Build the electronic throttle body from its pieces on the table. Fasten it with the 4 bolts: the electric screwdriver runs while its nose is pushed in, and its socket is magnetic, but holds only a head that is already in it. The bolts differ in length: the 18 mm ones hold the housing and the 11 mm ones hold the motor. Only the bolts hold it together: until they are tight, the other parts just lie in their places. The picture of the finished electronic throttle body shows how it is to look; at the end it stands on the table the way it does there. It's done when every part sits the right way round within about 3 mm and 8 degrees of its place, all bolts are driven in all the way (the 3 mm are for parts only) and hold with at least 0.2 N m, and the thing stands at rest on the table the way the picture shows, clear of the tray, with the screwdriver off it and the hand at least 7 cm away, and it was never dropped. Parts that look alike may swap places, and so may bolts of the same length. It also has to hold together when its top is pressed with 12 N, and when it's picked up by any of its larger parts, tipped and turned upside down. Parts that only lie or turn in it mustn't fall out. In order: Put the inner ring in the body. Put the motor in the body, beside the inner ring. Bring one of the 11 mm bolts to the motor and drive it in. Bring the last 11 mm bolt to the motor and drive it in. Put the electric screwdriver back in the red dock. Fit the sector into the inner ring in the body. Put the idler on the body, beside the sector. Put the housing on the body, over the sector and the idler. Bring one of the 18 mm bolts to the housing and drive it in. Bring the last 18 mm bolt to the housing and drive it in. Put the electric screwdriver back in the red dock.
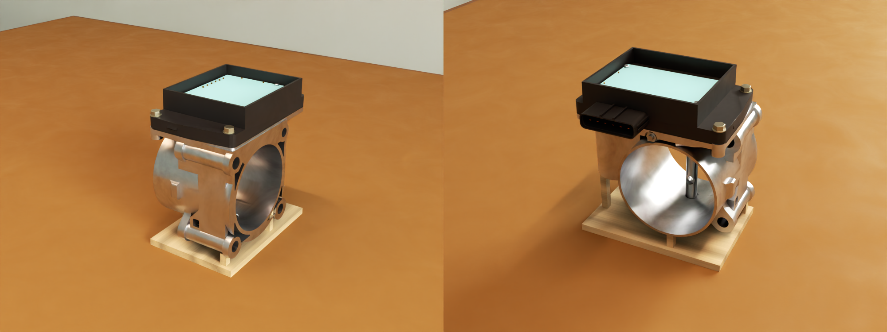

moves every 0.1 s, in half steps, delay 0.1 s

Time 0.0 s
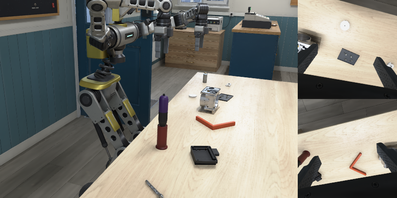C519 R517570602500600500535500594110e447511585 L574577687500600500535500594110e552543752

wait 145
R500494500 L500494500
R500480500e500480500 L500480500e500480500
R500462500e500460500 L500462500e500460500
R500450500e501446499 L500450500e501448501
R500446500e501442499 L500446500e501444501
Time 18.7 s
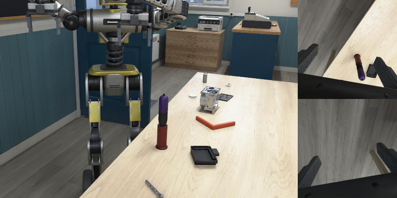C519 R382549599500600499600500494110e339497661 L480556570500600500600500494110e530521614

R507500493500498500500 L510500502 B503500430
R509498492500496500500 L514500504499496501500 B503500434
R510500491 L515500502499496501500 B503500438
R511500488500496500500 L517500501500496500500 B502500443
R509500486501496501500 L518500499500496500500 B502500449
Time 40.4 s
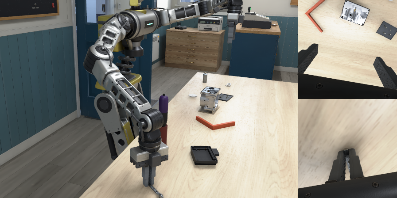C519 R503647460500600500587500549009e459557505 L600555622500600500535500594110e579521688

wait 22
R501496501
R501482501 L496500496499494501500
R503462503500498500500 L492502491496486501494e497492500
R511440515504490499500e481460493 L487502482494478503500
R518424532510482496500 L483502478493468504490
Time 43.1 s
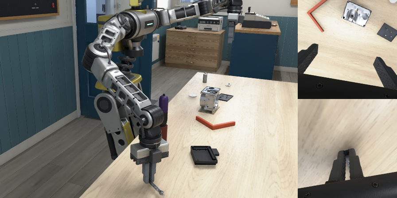C519 R504641461500600500586500550009e456553504 L599556621500600498528502596104e579520688

R530422551513472494500 L480502472491462505500
R538432566517462492500 L477502469490460507494
R543438574519458491500 L475502466490458507500
R544440576519456488500 L476504468490458507495
R546444577519456485500 L476504471490458509500
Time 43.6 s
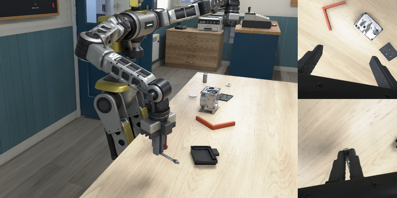C519 R513622477505599514566486574009e451545504 L593556613497599489491511599087e579520687

R549446577519456483500 L476504471490458509494
R551450580519454483500 L476502468491458511500
R551452580519454480500 L476502465491458514495
R551454583518456478500 L478504466491458514500
R551456586517456474500 L477504469491458514494
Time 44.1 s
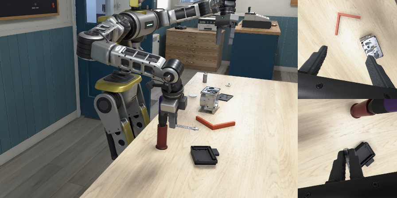C519 R526608498510593534526464590009e454546504 L587557604493597478452516586076e580522685

R551460586517454471500 L477502469491458514500e500496497
R551464586517456471500 L476500468492460515495
R552468588517456468500 L475500466492460515500
R555472590517458465500 L476504468492460515496
R555476590515458462500 L476510468494462517500
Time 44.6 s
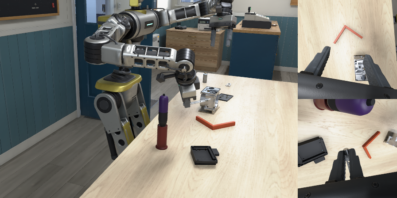C519 R540598522516583554476450583009e461551504 L580558595491594468421513560061e580521683

R554478589515460460500 L477516469494468517500
R554482589515462460500 L483524472495478510500
R555486590515462457500 L490528477497488506500
R555492590514464455500e546536512 L495524486
R555496590514468453500 L499518493500498500503
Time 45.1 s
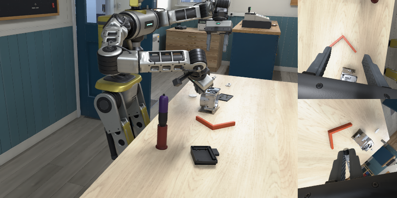C519 R555593547521567572430459558009e473560506 L576563588489592462409506541061e580524680

R554500589512470451500 L497508497
R551508586512470451500 L499502499500500500496
R547510576511476455500
R539508564509482462500
R528506545506486473500
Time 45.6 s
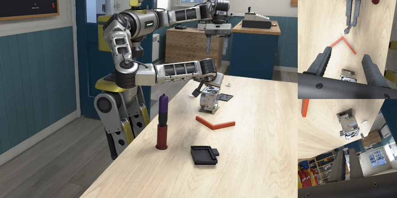C519 R569594570524548584406490533009e485574514 L575565587489592462409506540061e580525679

R517502528504490483500
R509502513503496492500
hold
hold
hold
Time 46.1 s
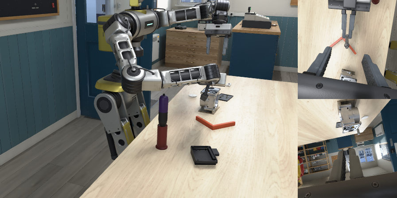C519 R572595575524542587404500527009e488576516 L575565587489592462409506540061e580525679

hold
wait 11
L500506497499500501485
L499518493497500500500
L498532489494500500484
L497544484494500500500
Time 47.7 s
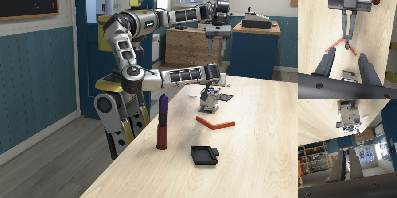C519 R572595575524542587404500527009e488576516 L575569585489591460409507540029e581527679

L497546484
L495534486497500500500
L498518491
hold
L500502500500500500503
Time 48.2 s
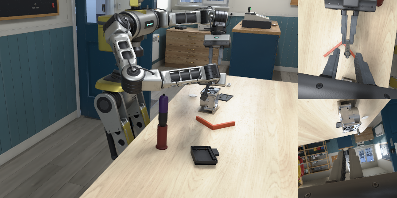C519 R572595575524542587404500527009e488576516 L575576583489590458409508540029e581531678

L500500500500500500471
hold
hold
hold
hold
hold
hold
hold
hold
hold
hold
hold
hold
hold
L500500500
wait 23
R499500501500500500517
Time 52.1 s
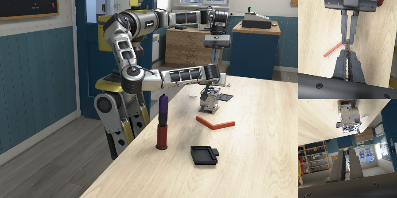C519 R572595575525542587404500527009e488576516 L574576583489590458409508540006e581531678

hold
hold
hold
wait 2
R500498497
R495492483
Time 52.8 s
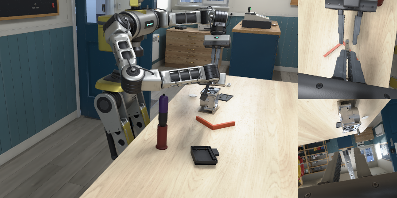C519 R572595576525542587404500527026e488576516 L574576583489590458409508540006e581531678

R489484464496500501500e487476482
R473478443483500505500
R459474431467500508500 L500500500500498500500
R453480440453500513500 L502504511506490503500
R451490455443500517500 L506508527510478508500
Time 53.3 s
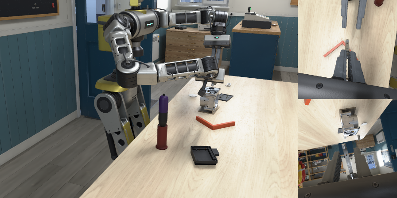C519 R565590562523558578404501527026e482565509 L575576583490590458408508538006e581531678

R451496464438500518500 L512512546515464511500
R451496464438500518500 L516516559521452514500
R452494462438500518500 L517518566523446514500
R452492462441500518500 L516518569523444514500e497480532
R455490465445498517500 L516518569522442512500
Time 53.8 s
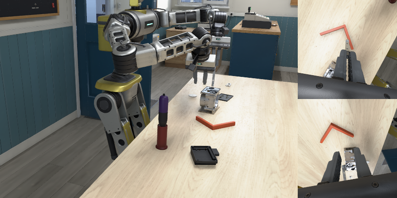C519 R552588552510594533404501528026e483553506 L578581597494595471400493499006e581527687

R462490470451498515500 L515516567522442510500
R473494479464500511500 L517518566524442508500
R482496486478500506500 L518516567522440507500
R490498492490500504500 L518516567521440502500
L517518566520442501500
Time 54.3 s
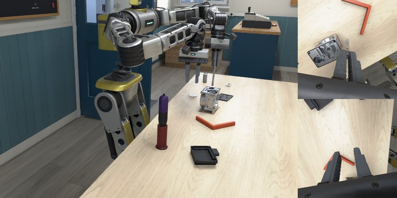C519 R544586546501600500404501527026e487550506 L583585616498599488417491444006e579525695

L514528557518448499500
L510536547514458498500
L506534527508476500500e498504507
L502528511503490500500
L501516501
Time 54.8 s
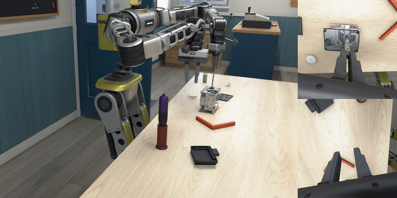C519 R544586545500600499404501527026e487550506 L585593628500600500443500418006e579526698

hold
hold
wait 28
L500502500
L500506500
L500510500499500499500
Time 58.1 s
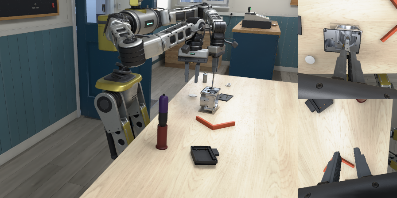C519 R544586545500600499404501527026e487550506 L585595628500600500444500417006e579526698

L499510499497502497500
L499510499
L500512500499500499500
L500512500
L500512500
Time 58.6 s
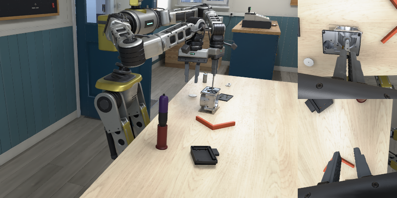C519 R544586545500600499404501527026e487550506 L585598628502600499443500418006e579528699

L501510499
L501510499
L500512500
L500512500
L500510500
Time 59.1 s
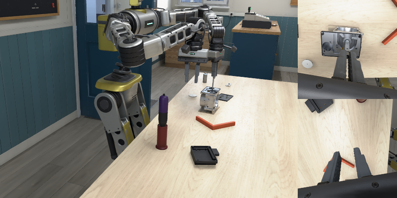C519 R544586545500600499404501527026e487550506 L585601628502600499443500418006e579530698

L500510500
L500512500
L500512500
L500510500
L499510501
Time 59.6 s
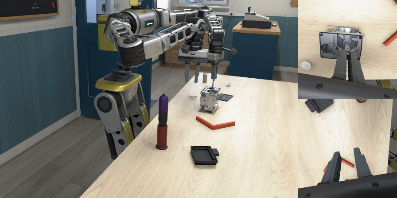C519 R544586545500600499404501527026e487550506 L586604628502600499443500418006e579531698

L499512501
L500512500
L500510500
L500510500
L500510500
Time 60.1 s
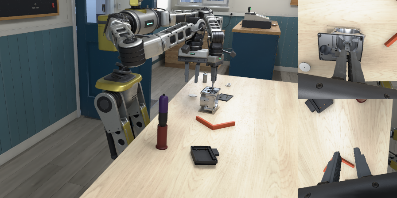C519 R544586545500600499404501527026e487550506 L585607628502600499443500418006e580533698

L500512500
L500512500
L500510500
L500510500
L500512500
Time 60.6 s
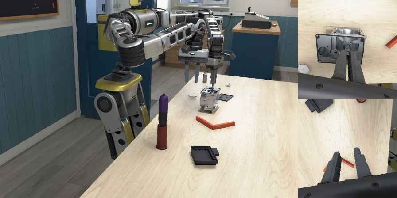C519 R544586545500600499404501527026e487550506 L585610628502600499443500418006e580534697

L500512500
L500512500
L500512500
L500510500
L500510500
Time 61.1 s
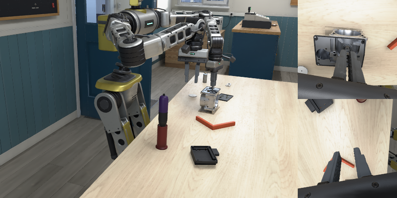C519 R544586545500600499404501527026e487550506 L585614628502600499443500418006e580536697

L500510500
L500512500
L500512500
L500510500
L500508500
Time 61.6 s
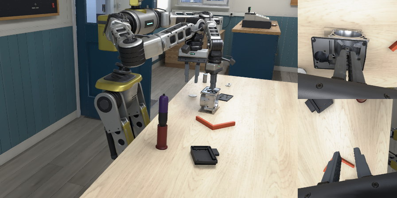C519 R544586545500600499404501527026e487550506 L585617628502600499443500418006e580537696

L500506500501500501500
L500502500500500500500
L500500500497500500500
L501500501499500499500
L501502501501500499500
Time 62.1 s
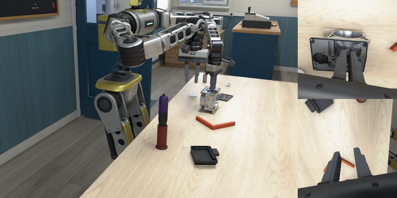C519 R544586545500600499404501527026e487550506 L585618628502600498443499418006e580538696

hold
L500502500501500501500
hold
L500502500
L499504501497500497500
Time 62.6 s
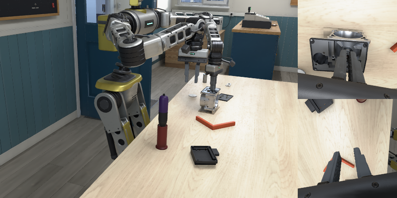C519 R544586545500600499404501527026e487550506 L585618628501600499443500418006e580538696

L497506503496500496500
L497508503
L499512501
L499514501501500501500e502500490
L500510500
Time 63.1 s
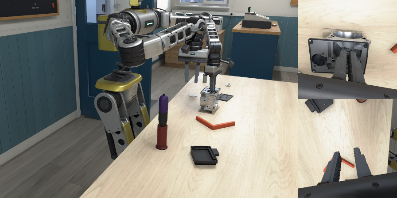C519 R544586545500600499404501527026e487550506 L585620628504600497443500418006e580539696

hold
hold
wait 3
L499502501501500501515
L499502501501500501512
hold
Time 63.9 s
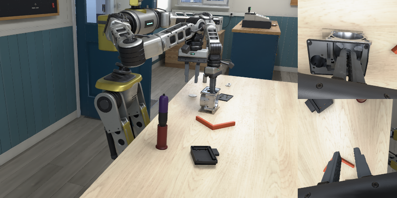C519 R544586545500600499404501527026e487550506 L585621628503600498443500418019e580539696

hold
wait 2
L501496499500500500507
L500480500
L500464500500500500525
L500456500
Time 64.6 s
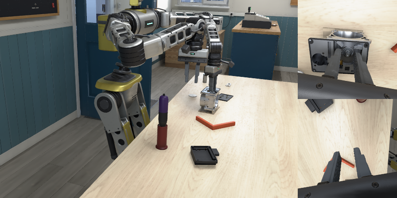C519 R544586545500600499404501527026e487550506 L585617628503600498443500418050e580537697

L500458500500500500510
L500468500
L500480500
hold
L500498500
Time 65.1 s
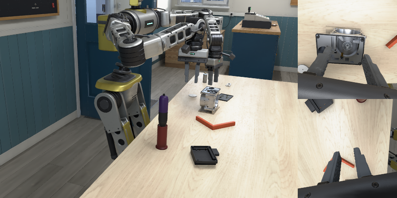C519 R544586545500600499404501527026e487550506 L585610628503600498443500418060e580533698

hold
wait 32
L500492500
L500476500
L500454500
L500432500
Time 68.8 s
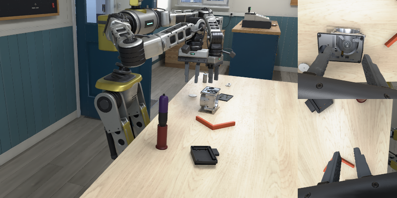C519 R544586545500600499404501527026e487550506 L585604628503600498443500418060e579531699

L501424501
L501430501
L500444500
L500462500e494476500
L500478500
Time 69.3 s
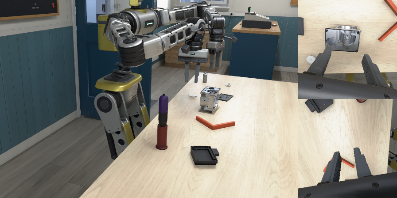C519 R544586545500600499404501527026e487551506 L585588628503600498443500418060e578523701

hold
hold
hold
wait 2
B495500500
B483500500
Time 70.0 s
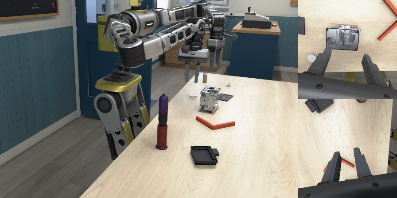C519 R544586545500600499404501527026e487551506 L585587628503600498443500418060e577523701

L497498500 B468500500
B455500500
B447500500
B446500500
B451500500
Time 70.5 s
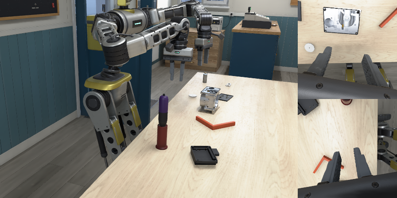C519 R524586553500600499404500527026e464551514 L565587636503600498443500418060e555523709

B461500500
B475500500
B490500501
R507502502 L506502503 B497500509
R517502509500496500500 L505502514500496500500 B496500522
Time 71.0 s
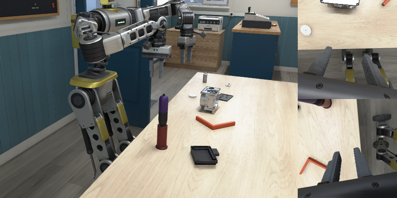C519 R510586559501600499404501527026e454551519 L551586642503600498443500418060e542523715

R524500521500490500500 L500500533500492500500 B491500537
R528498531500488500500 L496498547500488500500 B486499549
R531498534500488500500 L496500547500488500500 B482499560
R527500530500490500500e537496520 L494500541500490500500 B480499567
R520500528499492499500 L493500534500492500500 B479499571
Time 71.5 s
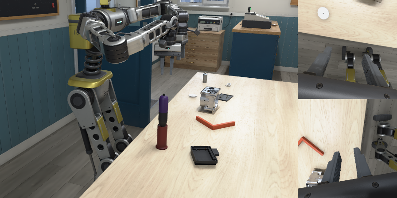C519 R524586581500600500400500501026e481551532 L542587672503600499466500406060e514523744

R512500522499494499500 L493500522500494500500 B479499572
R507500510 L495500510 B480499571
R501500499 L500500500 B482499565
R495500488500502500500 L505500487500502500500 B484499557
R493500477500506500500 L511500476500506500500 B487499546
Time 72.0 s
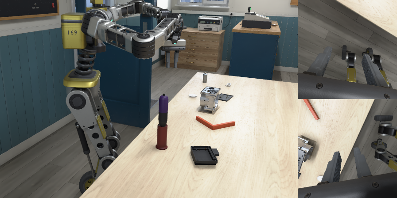C519 R529586611501600499404500472026e500551550 L520587703504600500495500400060e475524763

R490500468500508500500 L517500471500508500500 B491499533
R488500460501510501500 L522500464500510500500 B495500518
R487502455501512501500 L523500460501512501500 B502500505
R486502458500512500500 L520500463501512501500 B513500499
R492502470500508500500 L517500474500508500500 B528500499
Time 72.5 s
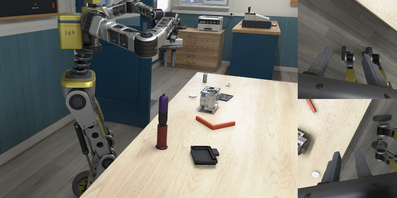C519 R526586610501600500404501472026e498550545 L517586701503600500495500400060e476523759

R499502487 L512502486 B542500501
R501502499 B552500501
B557500500
R500500497500502500500 L501500499500502500500 B556500500
B550500501
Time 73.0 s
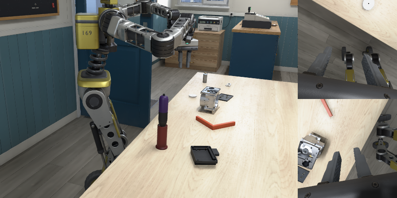C519 R550586611501600500403500475026e524550548 L544587703504600500492500400060e504523762

B539500501
B525500500
B510500499
R493498495 L499498496 B503500492
R489498485500504500500 L504498486501504499500 B504500479
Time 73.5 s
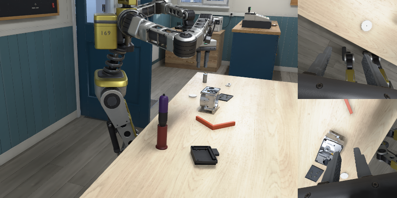C519 R566586613501600500403500476026e535550549 L560587705503600500491500400060e518523763

R489500473500508500500 L513500472500508500500 B509500465
R485502462500510500500 L520502463500510500500 B514499452
R481500461500512500500 L516502458500510500500 B518499441
R479500465500512500500 L512500462500510500500 B520499433
R483502475500508500500 L509500471500510500500 B521499429
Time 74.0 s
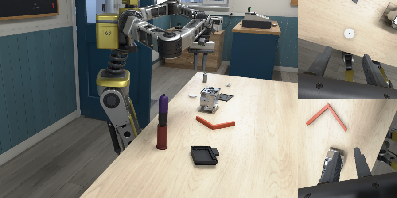C519 R558586589501600499400501501026e512548532 L576587679503600499467500406060e550523743

R485500484500506500500 L502500479 B522499428
R490500492 L501500489 B521499430
R499500499 B519499435
R507500505500498500500 L500500508 B516499443
R516498512500494500500 L499498520500496500500 B513499454
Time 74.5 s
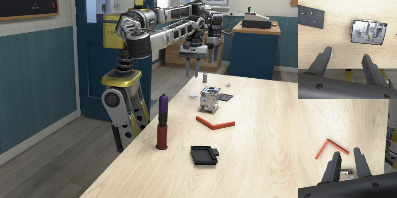C519 R546586564501600499405501530026e487547524 L589587646503600498441500419060e581523716

R525498518500492500500 L503498530500492500500e493492528 B509499467
R531500523500490500500 L504500540500490500500 B505500482
R535500527500488500500 L503500545500488500500
R535500527500488500500 L503500545499488499500
R526500520500492500500 L503500533500492500500
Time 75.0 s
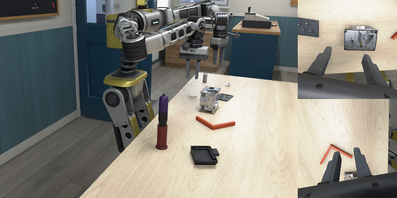C519 R550586564501600500404501530026e493550525 L592587645503600498441500419060e585523719

R512500508500496500500 L499500514500496500500
R504500502 L500500503
R501500501 L500500503
hold
L500500500
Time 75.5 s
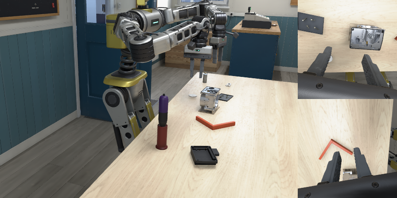C519 R552586566500600500404501527026e495551526 L592587649503600498443500418060e584523721

hold
hold
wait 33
L502504514
L503508533500500500504
L504514555
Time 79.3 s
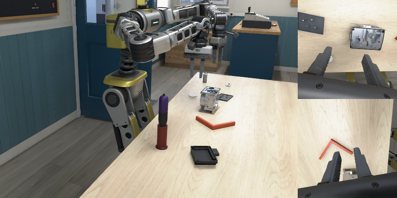C519 R552586565500600500404501527026e495551526 L593587651503600498443500418060e583524724

L508518577500502500500
L508520590
L510520594501502501500
L511522595
L511524595501502501500
